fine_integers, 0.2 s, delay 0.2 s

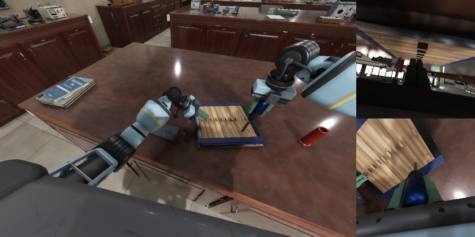R 586 -227 178, 0 0 -100, -17 -99 0, 35. L 619 -43 68, 8 -81 -57, 100 10 0, 2. Base. Head 12 50. Camera 198 16 521, 64 13 -76, 20 -98 0
58609,-22736,17776,-31296,2633,-8,3480,61940,-4303,6802,15492,17063,-8015,192,0,0,0,2020,8659

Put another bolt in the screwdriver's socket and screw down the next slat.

58588,-22631,17313,-31290,2629,-8,2486,61971,-4314,6768,15492,17067,-8021,339,3,3,-1,2013,8656
